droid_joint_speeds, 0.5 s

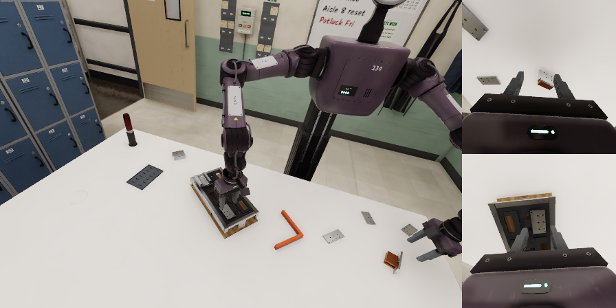R joints 73 66 -95 79 -67 -3 -115, 472 -453 122, 1 -2 -100, 60 -80 2, 46. L joints 53 38 -63 57 -75 -9 2, 536 253 69, -3 -27 -96, 99 -12 0, 62. Torso joints 818. Base. Camera 993 -454 753, -79 -1 -61, -8 99 9

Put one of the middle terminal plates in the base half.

[0.00, 0.00, 0.00, 0.00, 0.00, 0.00, 0.00, 0.59, 0.25, -0.42, -0.36, -0.13, -0.01, -0.35, -0.41, 0.43, 0.000, 0.000, 0.000, 0.000]
